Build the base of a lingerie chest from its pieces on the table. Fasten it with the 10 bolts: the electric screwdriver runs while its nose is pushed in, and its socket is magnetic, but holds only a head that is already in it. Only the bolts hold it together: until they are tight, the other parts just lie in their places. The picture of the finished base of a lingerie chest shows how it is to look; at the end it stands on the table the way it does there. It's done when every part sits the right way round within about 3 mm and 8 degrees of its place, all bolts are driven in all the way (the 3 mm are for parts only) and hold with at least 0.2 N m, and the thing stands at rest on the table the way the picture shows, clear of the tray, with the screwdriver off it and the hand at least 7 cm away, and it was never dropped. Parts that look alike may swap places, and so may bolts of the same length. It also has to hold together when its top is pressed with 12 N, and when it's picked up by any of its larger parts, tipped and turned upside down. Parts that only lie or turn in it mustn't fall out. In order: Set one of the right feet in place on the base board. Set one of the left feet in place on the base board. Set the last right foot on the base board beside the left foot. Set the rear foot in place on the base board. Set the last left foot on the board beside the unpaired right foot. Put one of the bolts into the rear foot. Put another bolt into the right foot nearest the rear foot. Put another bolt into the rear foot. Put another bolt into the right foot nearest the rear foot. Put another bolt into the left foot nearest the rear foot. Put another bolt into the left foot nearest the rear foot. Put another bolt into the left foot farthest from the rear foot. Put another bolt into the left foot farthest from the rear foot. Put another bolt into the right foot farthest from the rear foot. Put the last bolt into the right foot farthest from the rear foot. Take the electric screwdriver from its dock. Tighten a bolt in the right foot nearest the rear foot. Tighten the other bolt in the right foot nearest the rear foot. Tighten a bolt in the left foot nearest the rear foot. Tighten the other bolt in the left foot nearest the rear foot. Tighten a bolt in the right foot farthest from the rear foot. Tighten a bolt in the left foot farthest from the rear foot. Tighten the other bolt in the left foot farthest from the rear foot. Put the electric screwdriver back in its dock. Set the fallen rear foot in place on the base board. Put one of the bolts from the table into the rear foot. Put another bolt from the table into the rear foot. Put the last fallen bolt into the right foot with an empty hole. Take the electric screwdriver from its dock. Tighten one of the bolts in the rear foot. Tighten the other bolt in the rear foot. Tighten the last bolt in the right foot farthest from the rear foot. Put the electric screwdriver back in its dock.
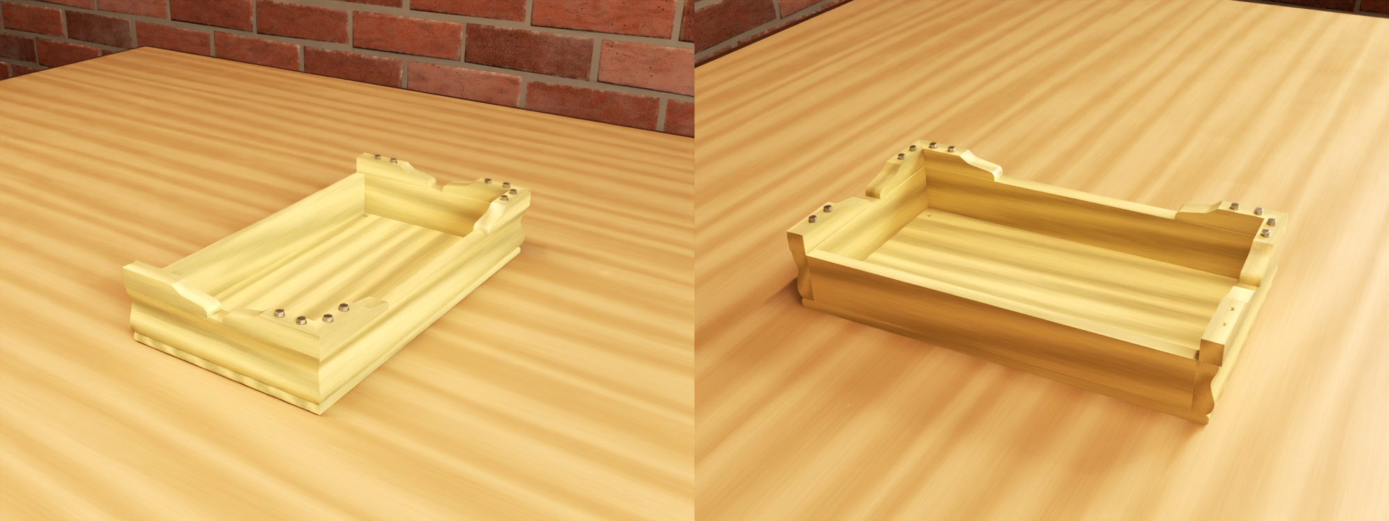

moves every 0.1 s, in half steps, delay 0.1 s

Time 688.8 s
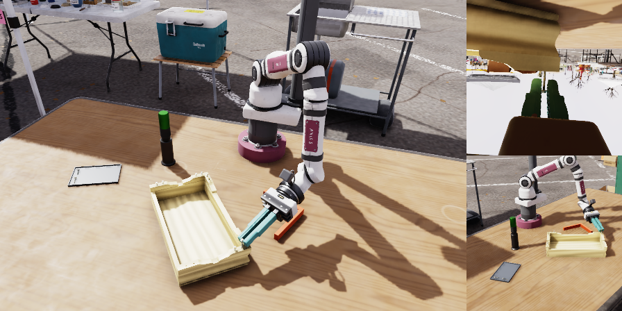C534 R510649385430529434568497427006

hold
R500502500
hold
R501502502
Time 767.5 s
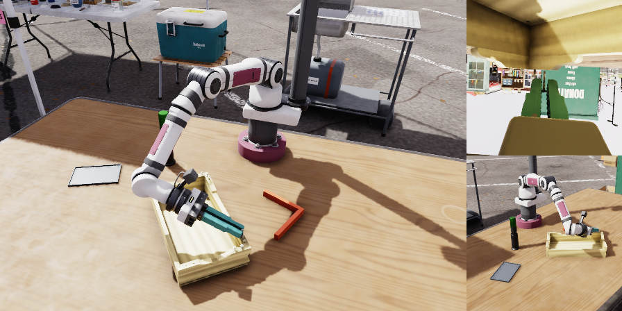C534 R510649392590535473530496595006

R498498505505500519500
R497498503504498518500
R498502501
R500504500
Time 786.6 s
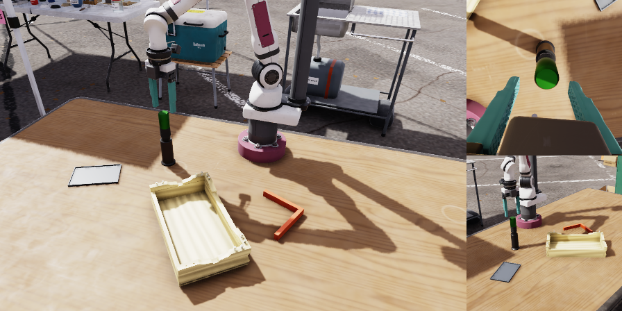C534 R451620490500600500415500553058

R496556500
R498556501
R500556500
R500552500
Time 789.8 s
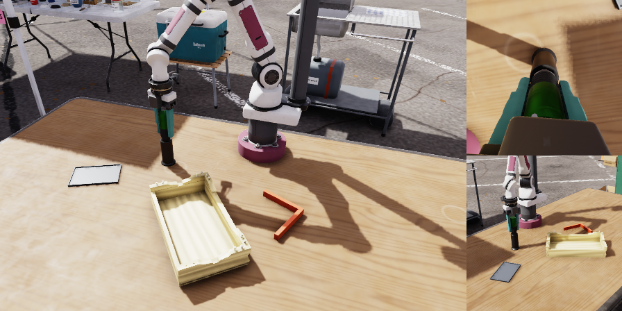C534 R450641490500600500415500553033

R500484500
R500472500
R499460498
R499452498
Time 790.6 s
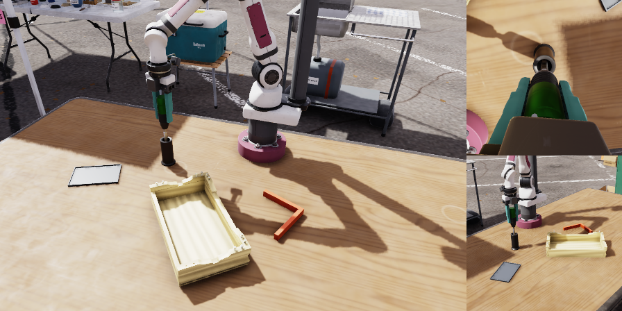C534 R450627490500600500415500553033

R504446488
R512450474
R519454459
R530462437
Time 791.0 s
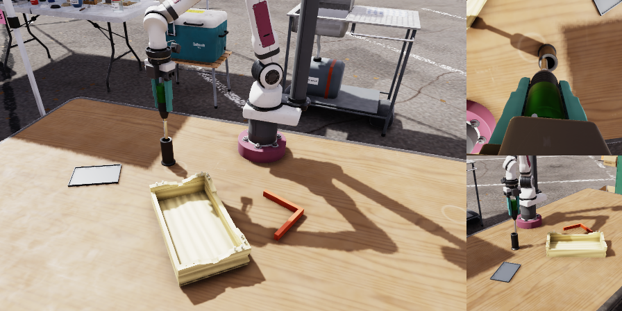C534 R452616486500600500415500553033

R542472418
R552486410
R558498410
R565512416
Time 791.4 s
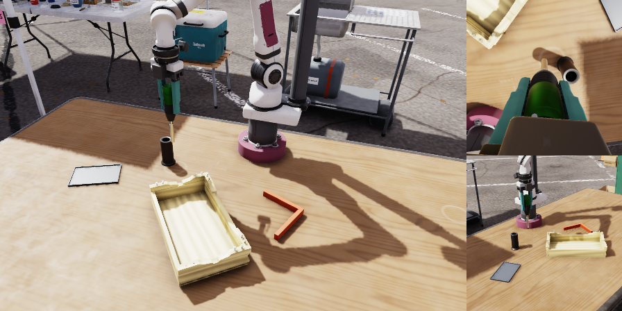C534 R461612470499600501415499553033

R569524421
R565534433
R555540447
R540540466
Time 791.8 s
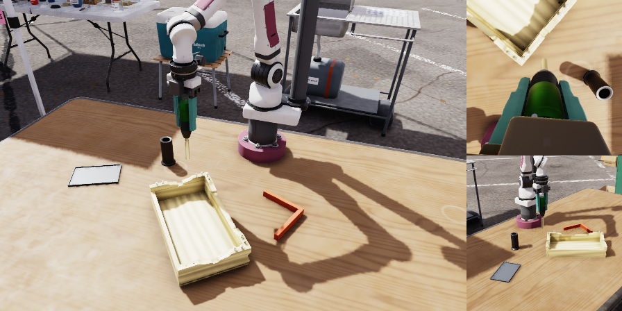C534 R473617455500600501415499553033

R524534478
R513526489
R505516496
hold
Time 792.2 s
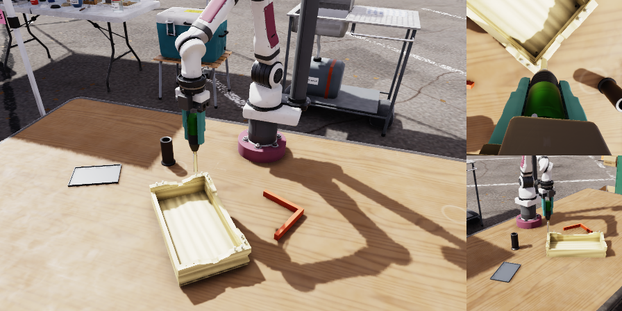C534 R478624451500600500415500553033

R500502500
hold
hold
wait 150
R500502500
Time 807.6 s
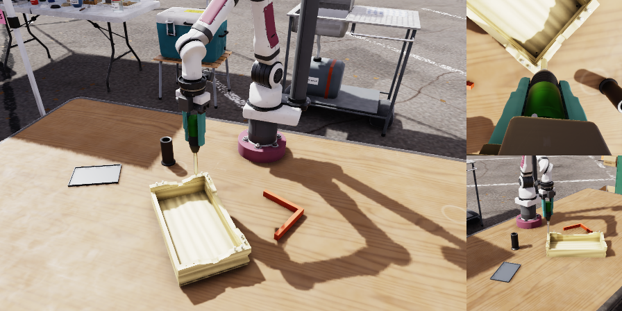C534 R478624451500600500415500553033

R500506500
R500508500
R500508500
R500508500
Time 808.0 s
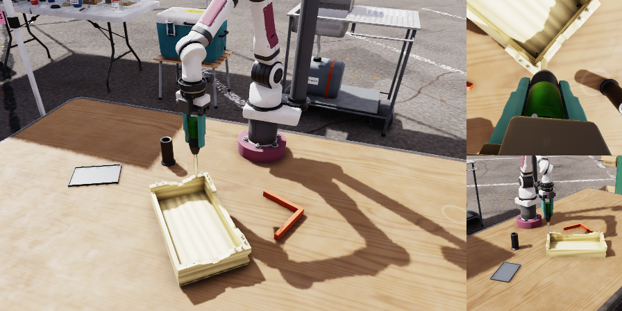C534 R478626451500600500415500553033

R500508500
hold
hold
R500506500
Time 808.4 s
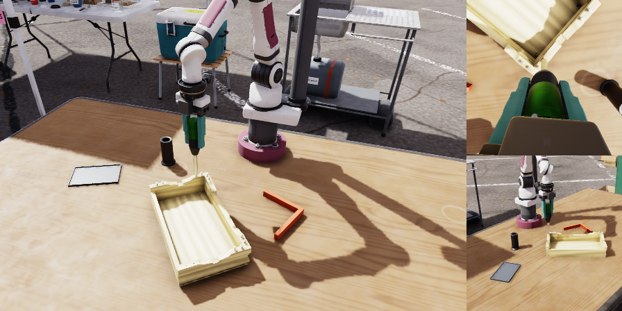C534 R478626451500600500415500553033

hold
hold
R501506502
hold
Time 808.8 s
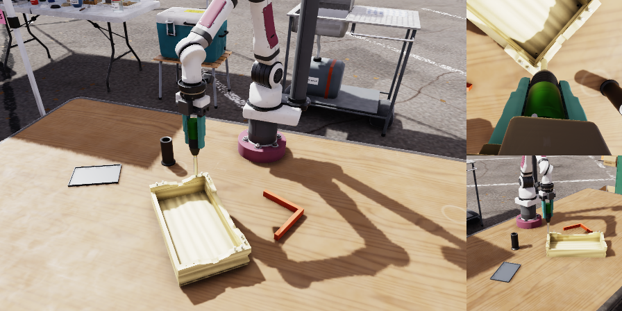C534 R478626451500600500415500553033

R500506500
hold
R502506499
hold
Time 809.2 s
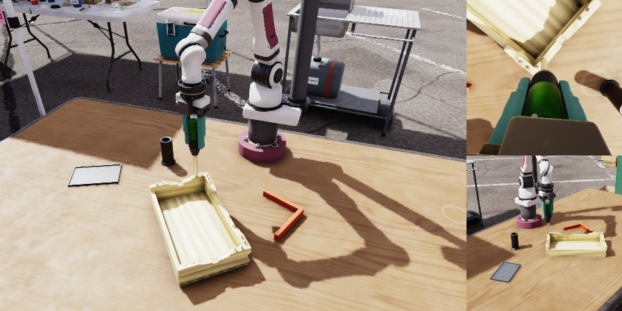C534 R478627451500600500415500553033

R501506502
hold
R500506500
hold
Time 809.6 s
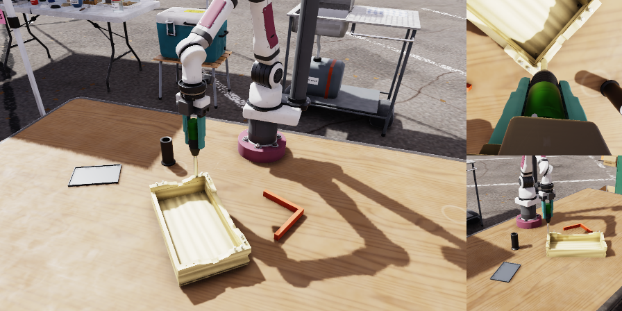C534 R478627451500600500415500553033

hold
R501508502
hold
hold
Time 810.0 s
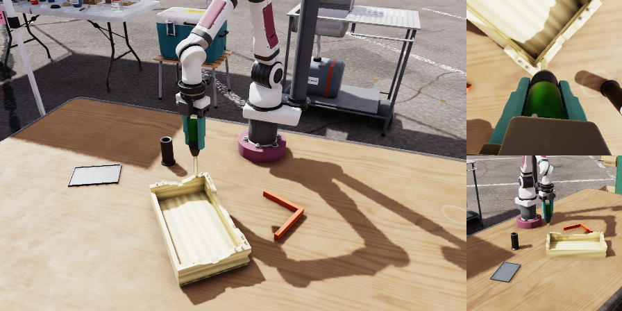C534 R478627451500600500415500553033

hold
hold
hold
R500506500
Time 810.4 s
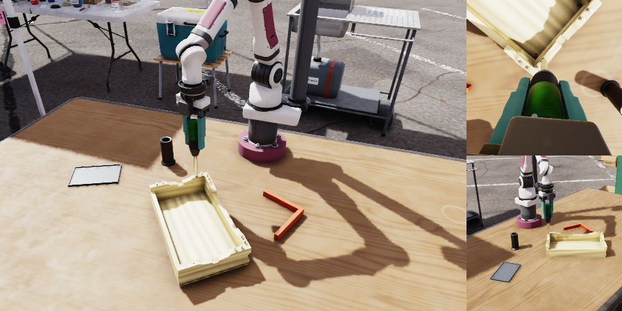C534 R478627451500600500415500553033

hold
R500508500
hold
hold
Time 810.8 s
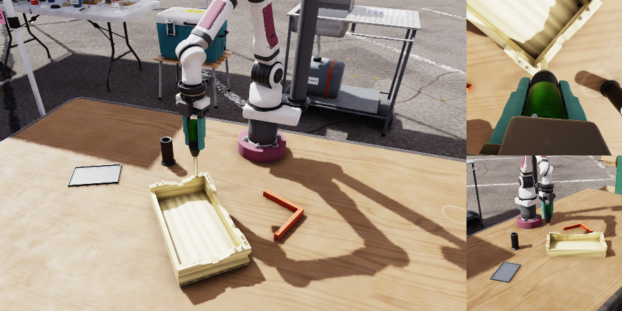C534 R478628451500600500415500553033

hold
hold
hold
hold
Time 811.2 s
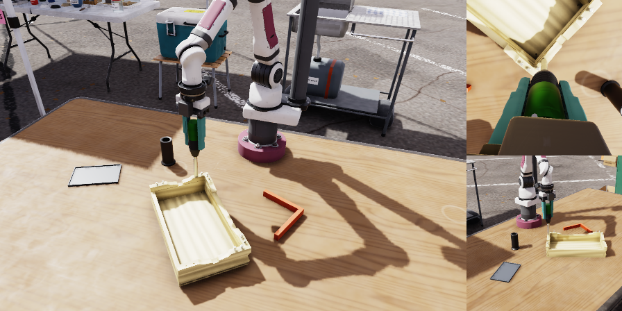C534 R478628451500600500415500553033

hold
R500508500
hold
hold
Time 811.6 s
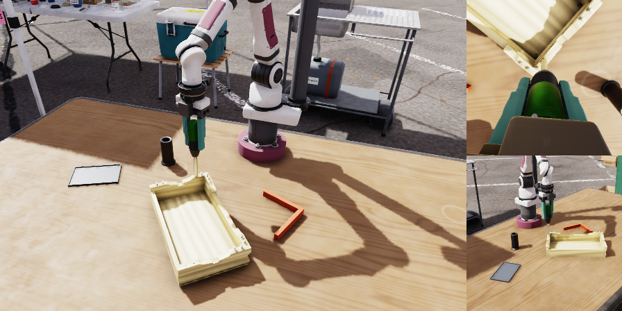C534 R478628451500600500415500553033

hold
hold
hold
hold
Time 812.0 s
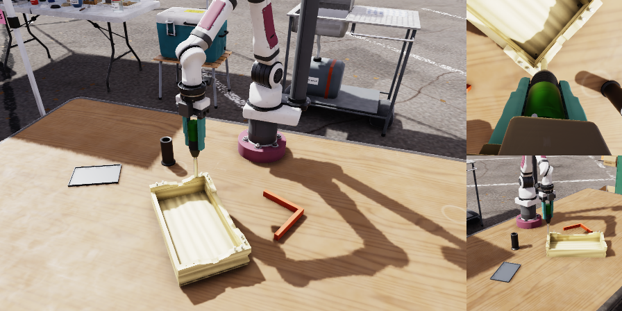C534 R478628451500600500415500553033

R501508502
hold
hold
hold
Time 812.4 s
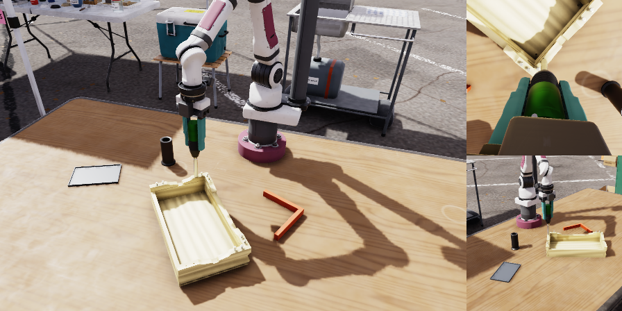C534 R478628451500600500415500553033

hold
hold
hold
R502508499
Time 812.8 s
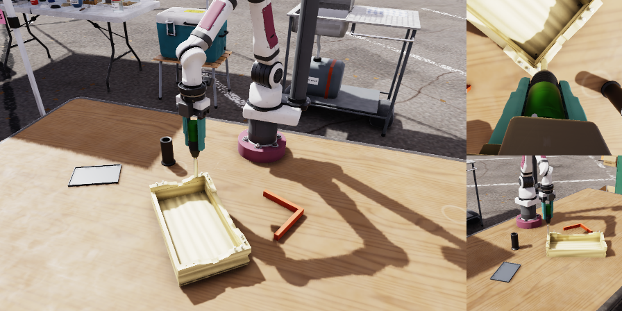C534 R478628451500600500415500553033

hold
hold
hold
hold
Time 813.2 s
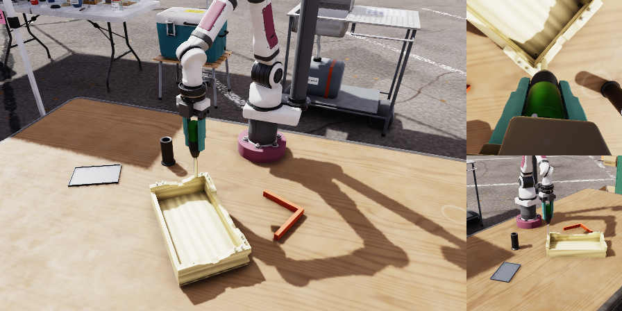C534 R478628451500600500415500553033

hold
hold
hold
hold
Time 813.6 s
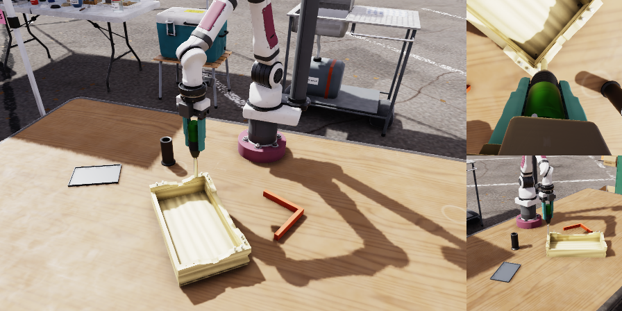C534 R478628451500600500415500553033

hold
R501504502
R500500500
R502500499501500502500
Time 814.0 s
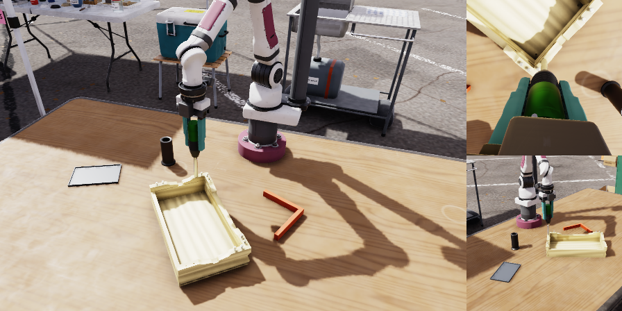C534 R478628451500600500415500553033

R504500499501500504500
R507502497503500507500
R509502495505500509500
R511502494506500511500
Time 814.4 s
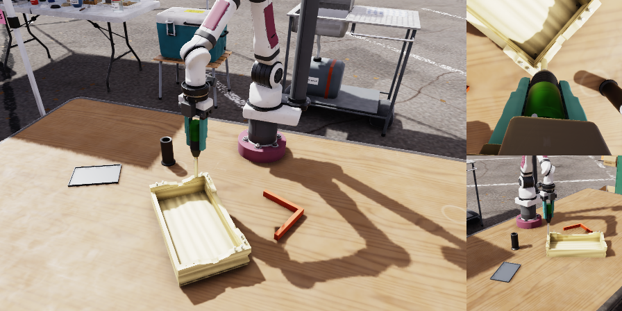C534 R479628450496600502415496553033

R511504494506500511500
R512504493506500511500
R512504493509500512500
R512506493509500512500
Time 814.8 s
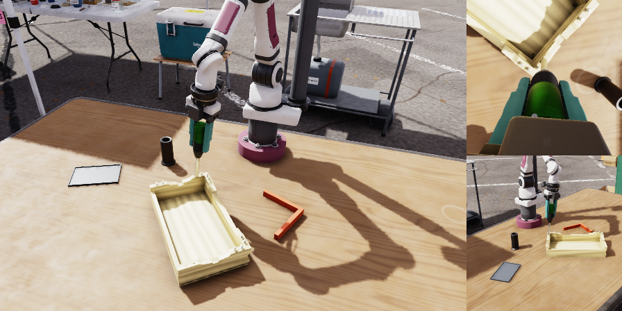C534 R481628449488599508416485552033

R512506493507500512500
R512506493507500512500
R512506493507500512500
R511508494506500511500
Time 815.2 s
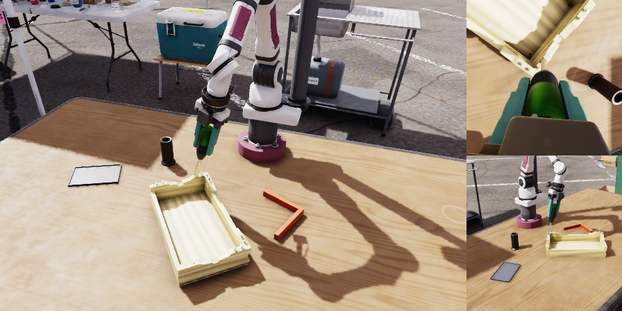C534 R483628447478597514418474551033

R509506495505500509500
R507506495504500505500
R505506496503500503500
R504502499
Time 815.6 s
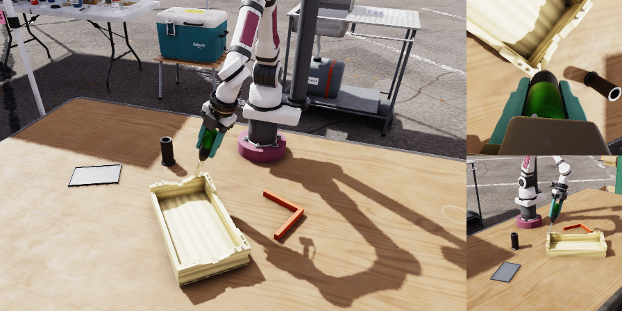C534 R485629446471594518420466550033

R503498501
R499490503496498495500
R495482504495500491500
R491476505494500489500
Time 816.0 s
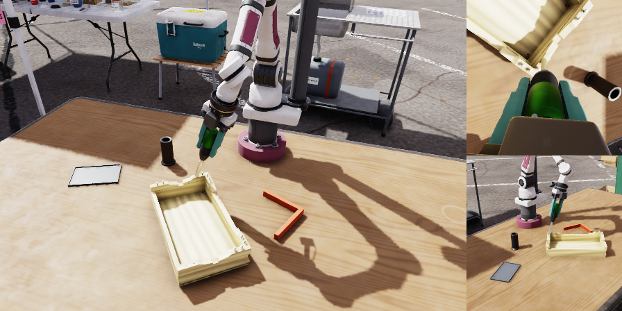C534 R485628447473595517419469550033

R492480507494500489500
R492484512491500486500
R491484516489500481500
R493488520487500477500
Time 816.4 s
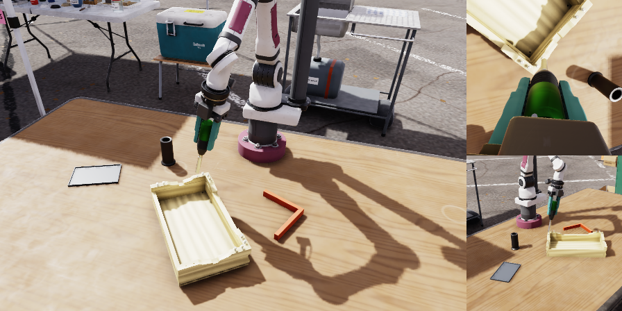C534 R483624448482598511417479552033

R493496520486500475500
R494502517489500481500
R497502514491500486500
R499500509495502493500
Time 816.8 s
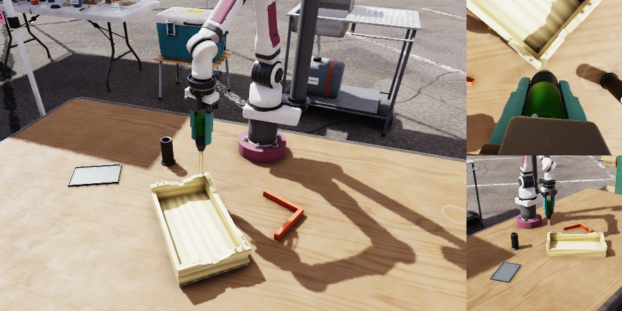C534 R482624452497600501415497553033

hold
R500498500500500500500
hold
hold
